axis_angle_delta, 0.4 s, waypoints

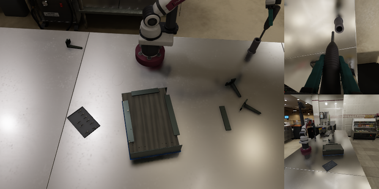R -56 602 253, 14 36 -92, -94 34 -1, 32. Camera 981 36 1108, -54 -5 -84, -8 100 0

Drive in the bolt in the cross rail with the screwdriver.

position: 15.9 -3.1 0.1; rotation: -0.93 -0.29 0.24 8.4; gripper: 0.0
